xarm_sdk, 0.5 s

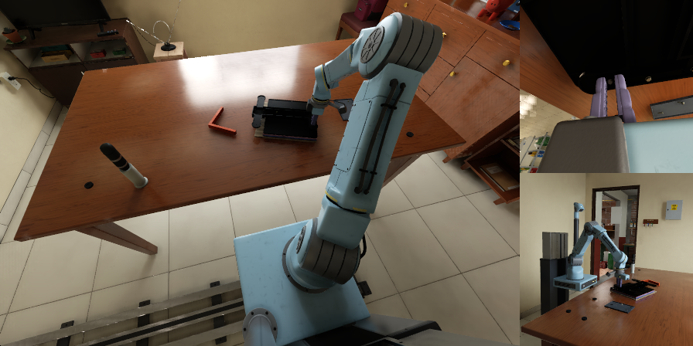R 556 -200 60, -2 1 -100, 93 -37 -2, 12. Base. Camera 7 168 630, 52 -13 -84, -24 -97 0
arm.set_servo_cartesian([555.8, -200.1, 59.9, -178.7, 0.0, 68.6])
arm.set_gripper_position(137)
base.move(0.0, 0.0, 0.0)

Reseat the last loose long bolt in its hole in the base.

arm.set_servo_cartesian([555.9, -200.4, 59.2, -178.7, 0.0, 68.6])
